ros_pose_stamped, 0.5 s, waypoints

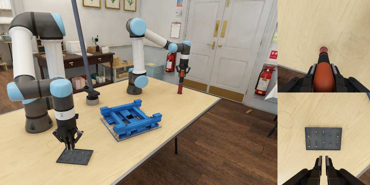R 475 -424 105, -1 1 -100, 77 63 0, 9. L 375 719 186, 0 -1 -100, -94 -34 0, 36. Camera 1106 -685 624, -62 69 -38, 73 68 4
right_pose: {position: {x: 0.4751, y: -0.4236, z: 0.1054}, orientation: {x: -0.428, y: -0.904, z: -0.004, w: 0.007}}
right_gripper: {position: 0.0089}
left_pose: {position: {x: 0.3751, y: 0.7191, z: 0.1863}, orientation: {x: 0.818, y: -0.575, z: 0.002, w: 0.002}}
left_gripper: {position: 0.0362}

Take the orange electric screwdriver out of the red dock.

right_pose: {position: {x: 0.4736, y: -0.4226, z: 0.1019}, orientation: {x: -0.434, y: -0.901, z: -0.005, w: 0.007}}
right_gripper: {position: 0.0094}
left_pose: {position: {x: 0.3751, y: 0.7191, z: 0.1911}, orientation: {x: 0.818, y: -0.575, z: 0.000, w: 0.005}}
left_gripper: {position: 0.0009}
